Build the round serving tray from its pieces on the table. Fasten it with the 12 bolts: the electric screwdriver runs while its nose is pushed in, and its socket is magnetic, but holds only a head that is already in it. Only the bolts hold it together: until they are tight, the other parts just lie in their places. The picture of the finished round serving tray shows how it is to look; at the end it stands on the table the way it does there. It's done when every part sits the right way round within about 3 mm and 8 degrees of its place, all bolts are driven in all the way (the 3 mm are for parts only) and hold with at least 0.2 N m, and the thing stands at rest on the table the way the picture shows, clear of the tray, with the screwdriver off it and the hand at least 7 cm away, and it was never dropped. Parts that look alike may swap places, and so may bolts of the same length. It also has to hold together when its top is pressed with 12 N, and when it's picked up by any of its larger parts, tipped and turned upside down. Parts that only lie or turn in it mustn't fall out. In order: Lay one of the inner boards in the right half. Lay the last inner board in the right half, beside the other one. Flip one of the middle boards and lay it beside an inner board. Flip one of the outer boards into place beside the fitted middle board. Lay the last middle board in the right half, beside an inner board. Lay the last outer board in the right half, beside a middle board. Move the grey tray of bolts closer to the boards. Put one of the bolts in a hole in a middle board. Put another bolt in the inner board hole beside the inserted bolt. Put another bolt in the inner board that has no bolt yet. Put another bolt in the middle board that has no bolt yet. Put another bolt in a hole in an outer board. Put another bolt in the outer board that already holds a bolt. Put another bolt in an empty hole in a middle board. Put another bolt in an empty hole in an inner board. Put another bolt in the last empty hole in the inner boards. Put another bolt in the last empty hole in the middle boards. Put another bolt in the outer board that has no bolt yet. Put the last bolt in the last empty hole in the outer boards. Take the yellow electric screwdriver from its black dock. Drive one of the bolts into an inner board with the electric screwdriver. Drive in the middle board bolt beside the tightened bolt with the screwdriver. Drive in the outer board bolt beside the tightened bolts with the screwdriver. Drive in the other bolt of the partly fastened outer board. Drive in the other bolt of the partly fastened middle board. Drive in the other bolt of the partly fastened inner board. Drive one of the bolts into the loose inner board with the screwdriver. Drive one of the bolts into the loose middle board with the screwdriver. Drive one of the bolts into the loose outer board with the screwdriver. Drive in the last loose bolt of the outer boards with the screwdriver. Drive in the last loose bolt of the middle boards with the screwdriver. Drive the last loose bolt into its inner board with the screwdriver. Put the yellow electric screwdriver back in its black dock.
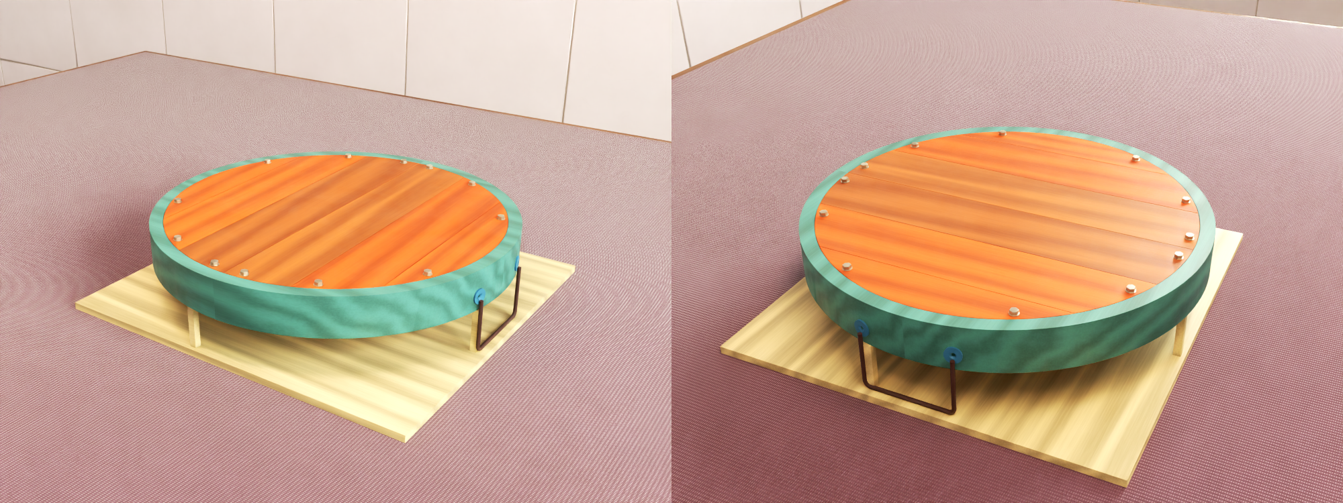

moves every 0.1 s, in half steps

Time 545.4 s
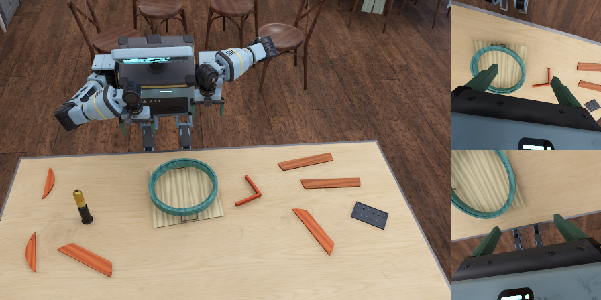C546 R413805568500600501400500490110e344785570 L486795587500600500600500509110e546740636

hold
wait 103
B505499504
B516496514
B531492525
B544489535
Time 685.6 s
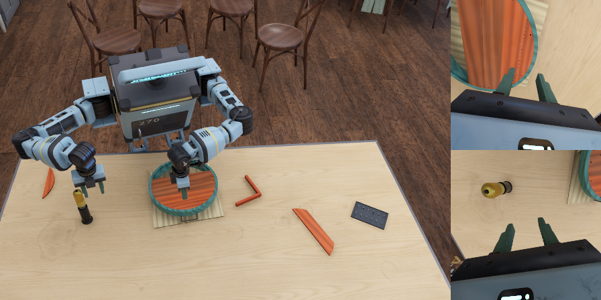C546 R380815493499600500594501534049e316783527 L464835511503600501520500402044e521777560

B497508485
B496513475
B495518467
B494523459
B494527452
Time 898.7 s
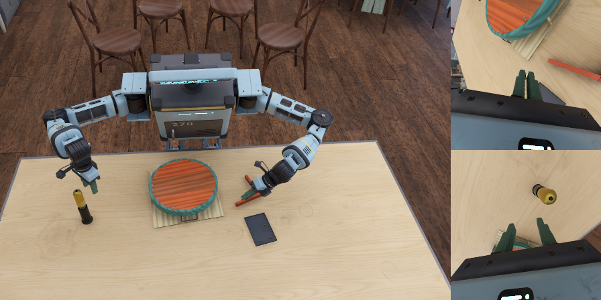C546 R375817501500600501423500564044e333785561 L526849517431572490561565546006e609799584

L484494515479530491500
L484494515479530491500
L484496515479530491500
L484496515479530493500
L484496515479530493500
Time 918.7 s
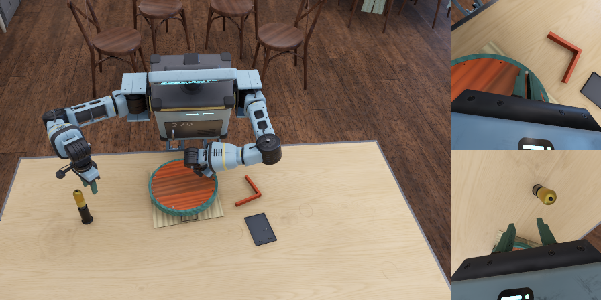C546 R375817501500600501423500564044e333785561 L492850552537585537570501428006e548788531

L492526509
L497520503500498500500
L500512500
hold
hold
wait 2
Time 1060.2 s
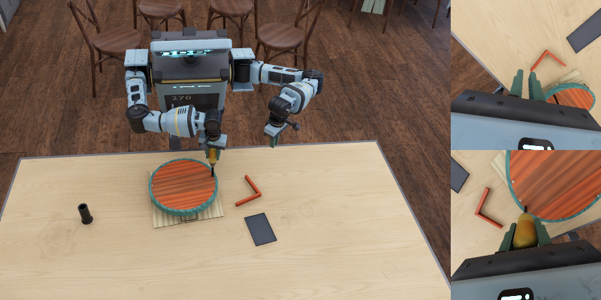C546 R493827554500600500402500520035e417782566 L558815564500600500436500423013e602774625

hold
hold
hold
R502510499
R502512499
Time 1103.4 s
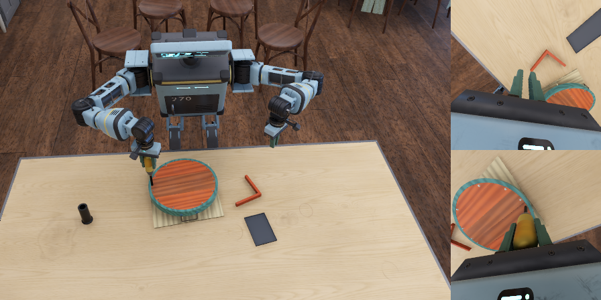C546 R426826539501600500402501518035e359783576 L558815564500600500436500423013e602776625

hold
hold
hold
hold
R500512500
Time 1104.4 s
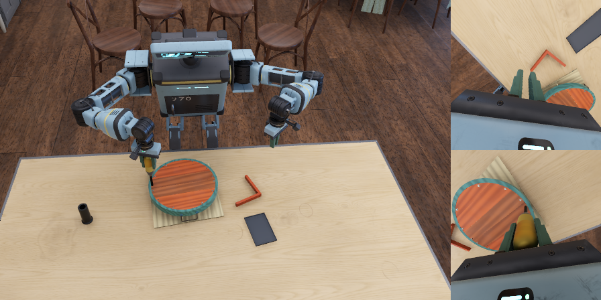C546 R426826539501600500402501518035e359783576 L558815564500600500436500423013e602776625

R500512500
hold
hold
R500512500
hold
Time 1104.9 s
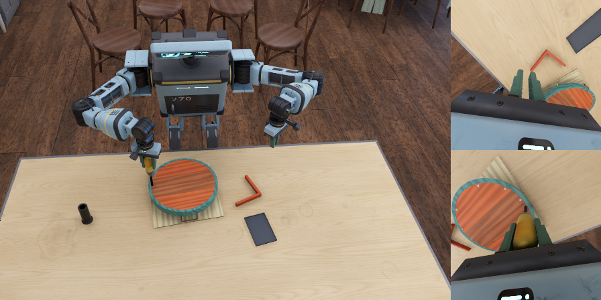C546 R426826539501600500402501518035e359783576 L558815564500600500436500423013e602776625

hold
hold
hold
hold
R500512500
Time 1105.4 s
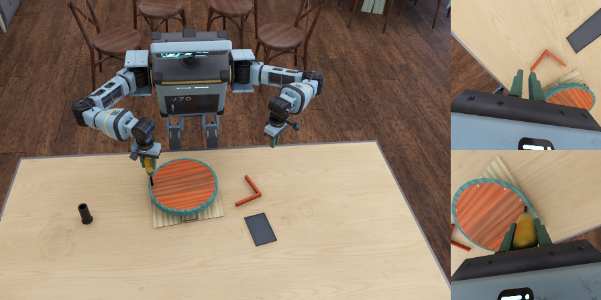C546 R426826539501600500402501518035e359784576 L558815564500600500436500423013e602776625

hold
hold
hold
hold
R500512500
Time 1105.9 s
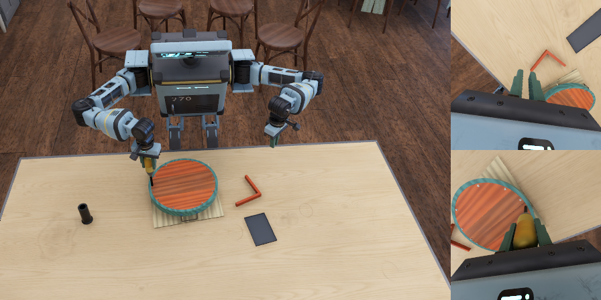C546 R426826539501600500402501518035e359784576 L558815564500600500436500423013e602776625

hold
R500512500
hold
R500512500
hold
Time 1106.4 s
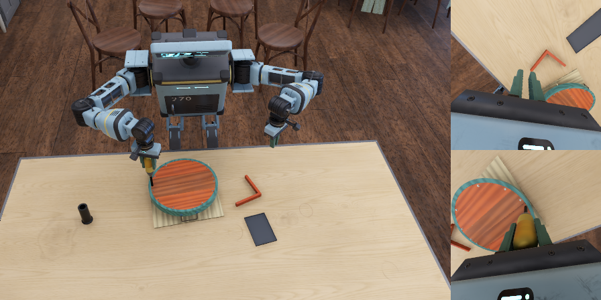C546 R426826539501600500402501518035e359784576 L558815564500600500436500423013e602776625

hold
hold
hold
hold
hold
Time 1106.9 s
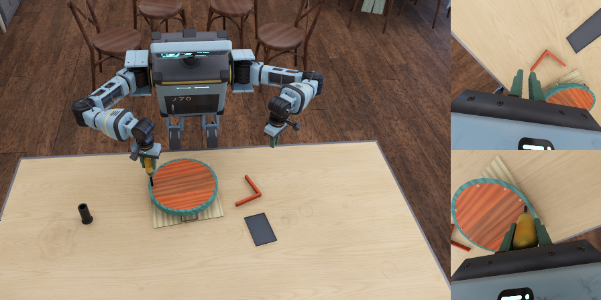C546 R426827539501600500402501518035e359784576 L558815564500600500436500423013e602776625

hold
hold
hold
hold
hold
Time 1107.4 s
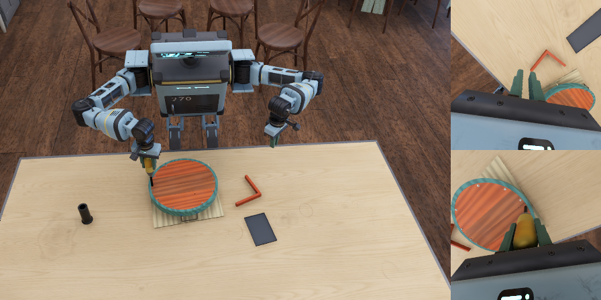C546 R426827539501600500402501518035e359784576 L558815564500600500436500423013e602776625

hold
hold
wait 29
R499494498500502500500
R499470496500506500500
R487454489500516500500
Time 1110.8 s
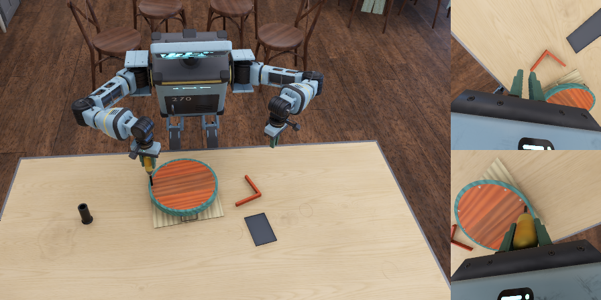C546 R426823538501600500402501522035e359783576 L558815563500600501436500423013e602776625

R465446481500528500500
R440460471500534500500
R418476461500534500500
R406484456500530500500
R408486454500526500500
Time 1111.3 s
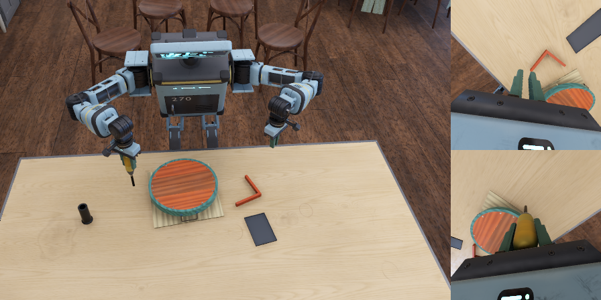C546 R406815529501600501413501549035e353779580 L558815563500600500436500423013e602776625

R407488452500524500500
R405492452500522500500e484490515
R405496452498520501500 Le500500500
R406500454499522502500e491494507
R409506457501522502500 Le499508498
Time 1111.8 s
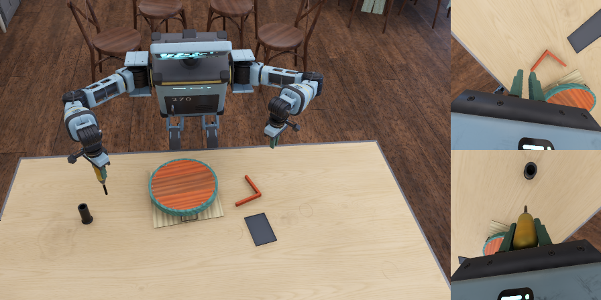C546 R379814516501600501426500567035e348779584 L558815563500600501436500423013e602777625

R415490458498520501500
R424496461498520501500
R432502465501520502500
R446506472501520502500
R462508477499518502500
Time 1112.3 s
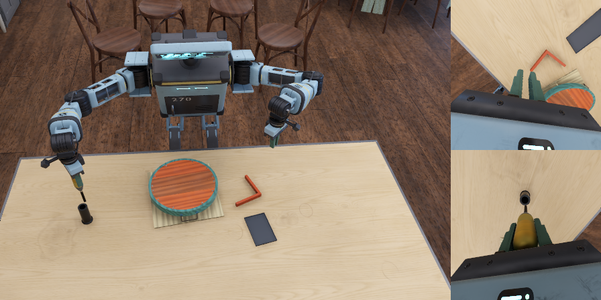C546 R361815506501600501440500580035e351777581 L558815563500600501436500423013e602776625

R477514486498512501500
R490520493
R498518499
R500506500
hold
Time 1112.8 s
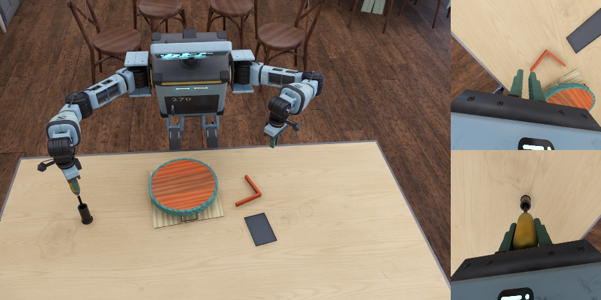C546 R358818505501600500443501582035e352779581 L558815563500600501436500423013e602776625

hold
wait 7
R500504500
R499526498
R498548499
R498562501
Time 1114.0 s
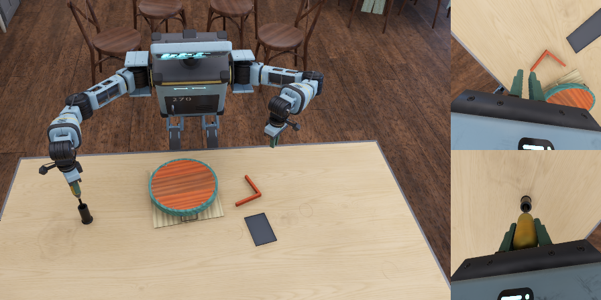C546 R358824505501600500443501582035e352781581 L558815563500600500436500423013e602776625

R501562502
R501558502
R500550500
R502540499
R502530499
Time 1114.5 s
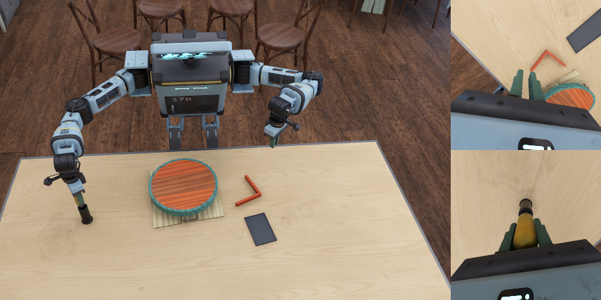C546 R358840505501600500443501582035e350788582 L558815563500600500436500423013e602776625

R502522499
R499514498
R500506500
hold
hold
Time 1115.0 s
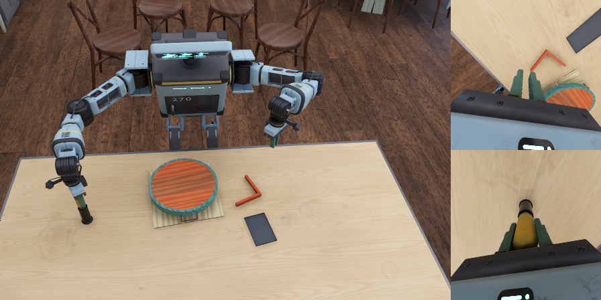C546 R358843505501600500443500582035e350790581 L558815563500600500436500423013e602776625

hold
R499502498500500500523
hold
hold
hold
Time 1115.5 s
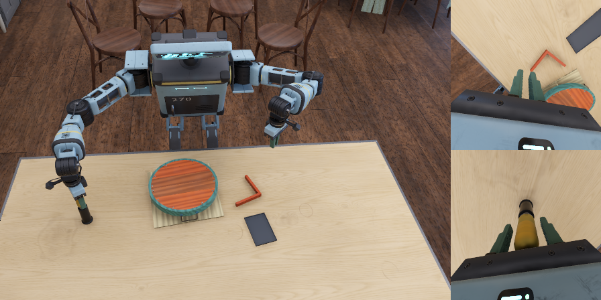C546 R358843504501600500443500582058e351790581 L558815563500600501436500423013e602776625

R498496501
R498478501
R501454502
R502434501
R502424499
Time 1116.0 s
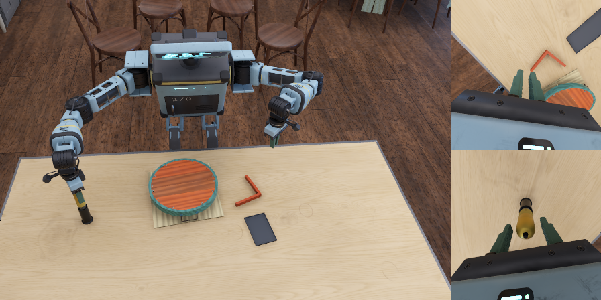C546 R358832505501600500443501582058e351786581 L558815563500600500436500423013e602776625

R501426498
R499432498
R498440501
R498450501
R500460500
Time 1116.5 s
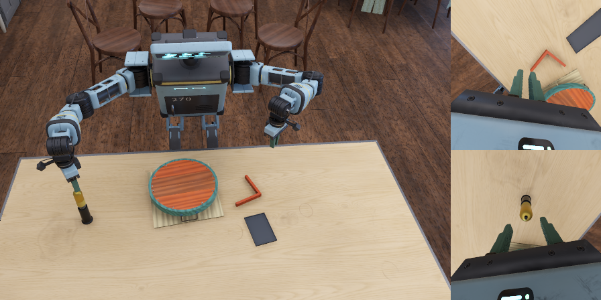C546 R358815505501600500443501582058e353778580 L558815563500600500436500423013e602776625

R500470500
R500482500
hold
hold
hold
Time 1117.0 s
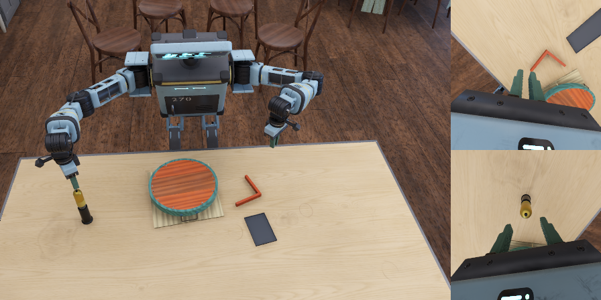C546 R358812505501600500443501582058e354776579 L558815563500600500436500423013e602776625

hold
hold
hold
hold
hold
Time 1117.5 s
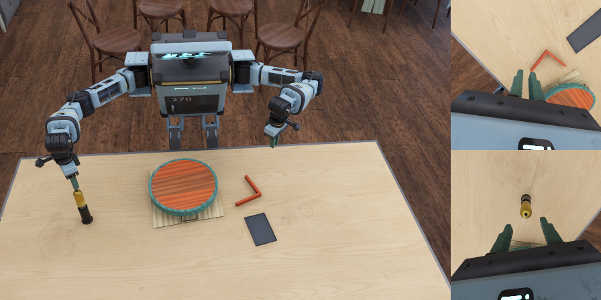C546 R358812505501600500443501582058e354776579 L558815563500600500436500423013e602776625

done
